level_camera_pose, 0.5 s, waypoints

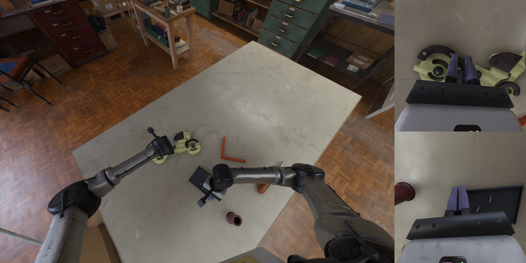R 59 702 29, -23 91 -36, -83 0 55, 2. L -188 698 280, -23 90 37, 85 0 52, 13. Base. Head -16 62. Camera 733, 0 88 47, 100 0 0
R515675257477591464417500555002 L453674320477590537585500552013 B500500500 E500500

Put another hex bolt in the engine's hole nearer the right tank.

R508667265471590468405475516000 L453669320478590537586500551013
